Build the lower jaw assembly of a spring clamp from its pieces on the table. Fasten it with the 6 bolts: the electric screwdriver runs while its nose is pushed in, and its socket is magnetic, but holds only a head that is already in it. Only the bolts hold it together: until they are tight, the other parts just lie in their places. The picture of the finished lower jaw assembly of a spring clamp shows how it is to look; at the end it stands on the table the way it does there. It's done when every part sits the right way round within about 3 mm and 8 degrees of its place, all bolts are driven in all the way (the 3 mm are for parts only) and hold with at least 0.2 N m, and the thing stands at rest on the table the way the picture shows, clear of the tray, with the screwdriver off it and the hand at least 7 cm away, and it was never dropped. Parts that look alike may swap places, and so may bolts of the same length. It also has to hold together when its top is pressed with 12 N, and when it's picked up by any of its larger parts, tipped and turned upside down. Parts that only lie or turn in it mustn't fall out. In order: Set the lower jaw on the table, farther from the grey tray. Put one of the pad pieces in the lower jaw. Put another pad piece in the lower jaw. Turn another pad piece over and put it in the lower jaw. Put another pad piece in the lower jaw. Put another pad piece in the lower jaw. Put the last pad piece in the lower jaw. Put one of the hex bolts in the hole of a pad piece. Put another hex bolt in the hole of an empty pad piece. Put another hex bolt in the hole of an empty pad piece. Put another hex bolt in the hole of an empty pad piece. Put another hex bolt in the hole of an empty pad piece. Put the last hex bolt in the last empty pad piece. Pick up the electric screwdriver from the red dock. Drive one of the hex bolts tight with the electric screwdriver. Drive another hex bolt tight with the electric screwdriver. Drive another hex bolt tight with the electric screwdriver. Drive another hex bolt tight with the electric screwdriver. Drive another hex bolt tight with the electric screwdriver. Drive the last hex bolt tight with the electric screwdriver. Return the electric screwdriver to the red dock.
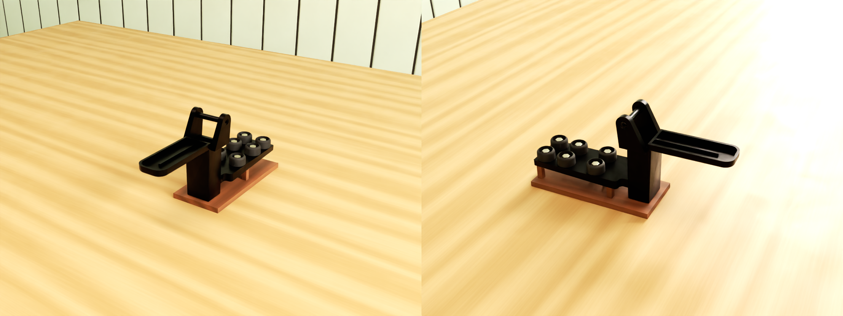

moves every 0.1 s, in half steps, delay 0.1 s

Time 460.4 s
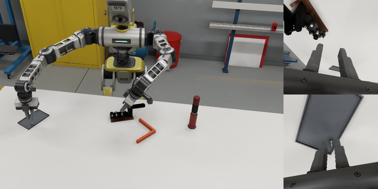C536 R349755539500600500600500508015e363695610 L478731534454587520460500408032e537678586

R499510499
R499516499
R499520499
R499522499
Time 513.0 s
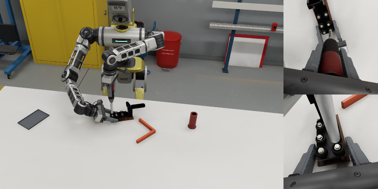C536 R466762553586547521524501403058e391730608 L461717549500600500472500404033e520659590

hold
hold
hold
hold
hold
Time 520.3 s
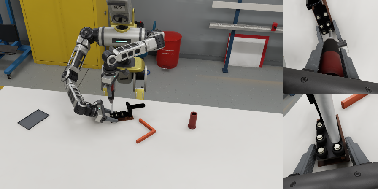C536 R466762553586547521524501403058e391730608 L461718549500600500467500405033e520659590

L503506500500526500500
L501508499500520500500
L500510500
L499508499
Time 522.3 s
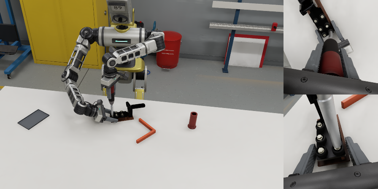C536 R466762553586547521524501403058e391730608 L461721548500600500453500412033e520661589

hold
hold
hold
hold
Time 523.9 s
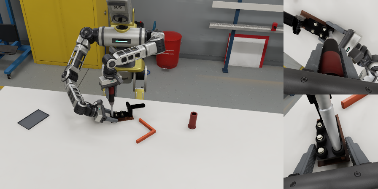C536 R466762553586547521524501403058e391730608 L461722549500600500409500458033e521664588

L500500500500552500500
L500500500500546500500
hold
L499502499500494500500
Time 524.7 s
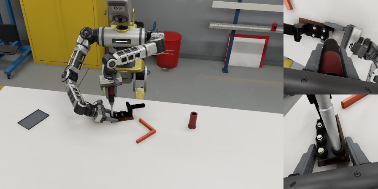C536 R466762553586547521524501403058e391731608 L461722549500600500404500470033e521665588

L501500499500452500500
L503500500500452500500
L501500501500452500500
L500500500500454500500
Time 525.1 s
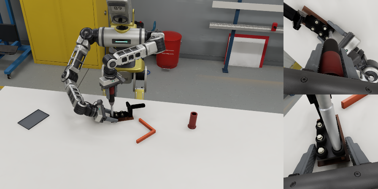C536 R466762553586547521524501403058e391731608 L461722549500600500422500438033e521664589

L500500500501454499500
L500500500501452499500
L501500501500452500500
L501500501500454500500
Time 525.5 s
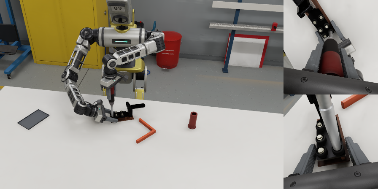C536 R466762553586547521524501403058e391731608 L461722549500600500450500414033e520662589

L500498500500464500500
L500496500501478499500
L500494500500490500500
L500490500500496500500
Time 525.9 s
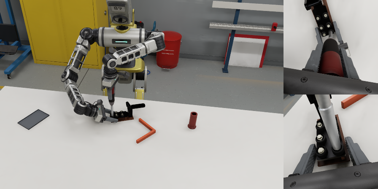C536 R466762553586547521524501403058e391731608 L461722549500600500471500404033e520661589

L501490499
L500494497
L500496497
L500498497
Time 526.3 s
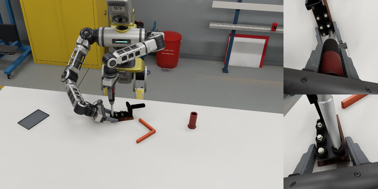C536 R466762553586547521524501403058e391731608 L461721549500600500472500404033e520661590

L500498497
L501498499
hold
hold
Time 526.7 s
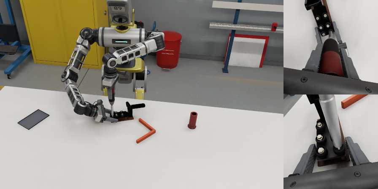C536 R466762553586547521524501403058e391731608 L462721548500600500472500404033e520661590

hold
hold
hold
hold
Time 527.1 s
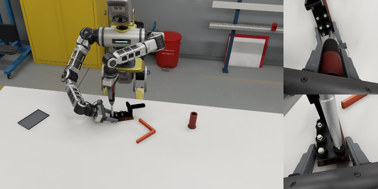C536 R466762553586547521524501403058e391731608 L462721548500600500472500404033e520661590

hold
hold
hold
hold
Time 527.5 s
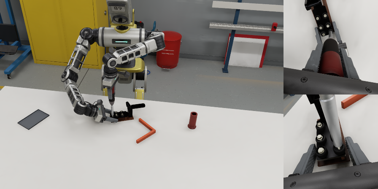C536 R466762553586547521524501403058e391731608 L462721548500600500472500404033e520661590

hold
hold
hold
hold
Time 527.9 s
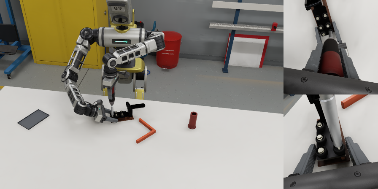C536 R466762553586547521524501403058e391731608 L462721548500600500472500404033e520661590

hold
hold
hold
hold
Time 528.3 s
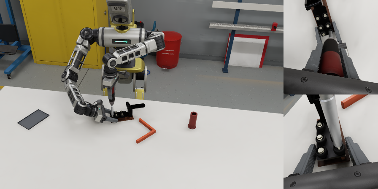C536 R466762553586547521524501403058e391731608 L462721548500600500472500404033e520661590

hold
hold
hold
hold
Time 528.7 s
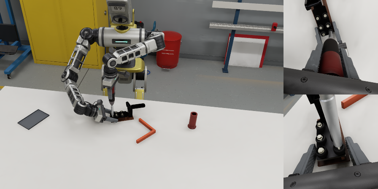C536 R466762553586547521524501403058e391731608 L462721548500600500472500404033e520661590

hold
hold
hold
hold
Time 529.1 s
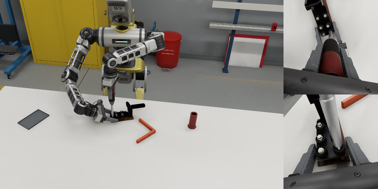C536 R466762553586547521524501403058e391731608 L462721548500600500472500404033e520661590

hold
hold
hold
hold
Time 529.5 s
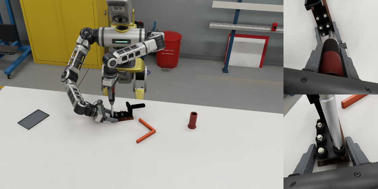C536 R466762553586547521524501403058e391731608 L462721548500600500472500404033e520661590

hold
hold
hold
hold
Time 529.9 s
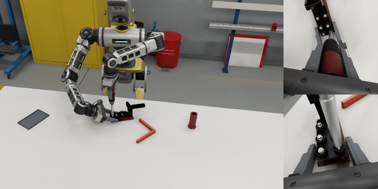C536 R466762553586547521524501403058e391731608 L462721548500600500472500404033e520661590

hold
hold
hold
hold
hold
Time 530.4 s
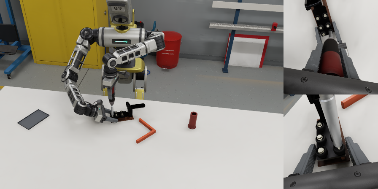C536 R466762553586547521524501403058e391731608 L462721548500600500472500404033e520661590

hold
hold
hold
hold
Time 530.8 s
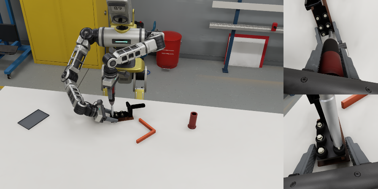C536 R466762553586547521524501403058e391731608 L462721548500600500472500404033e520661590

hold
hold
hold
hold
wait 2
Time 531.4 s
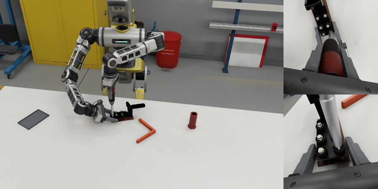C536 R466762553586547521524501403058e391731608 L462721548500600500472500404033e520661590

hold
hold
hold
hold
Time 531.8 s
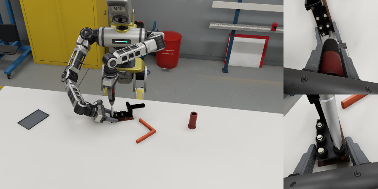C536 R466762553586547521524501403058e391731608 L462721548500600500472500404033e520661590

hold
hold
hold
hold
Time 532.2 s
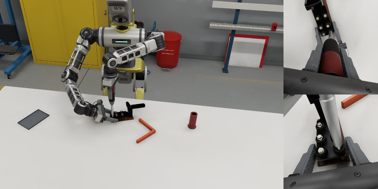C536 R466762553586547521524501403058e391731608 L462721548500600500472500404033e520661590

hold
hold
L499498501
L499500504
